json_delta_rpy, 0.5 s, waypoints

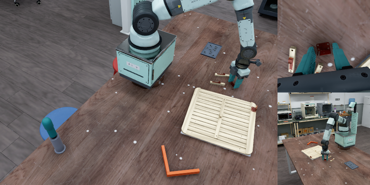R 437 197 20, 0 0 -100, 77 -64 0, 42. Camera 485 -837 903, -37 57 -73, 84 54 0

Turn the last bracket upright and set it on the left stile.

{"arm": {"position": {"x": -0.1, "y": -0.5, "z": -4.1}, "rotation": {"roll": 0.0, "pitch": -0.1, "yaw": 0.1}}}
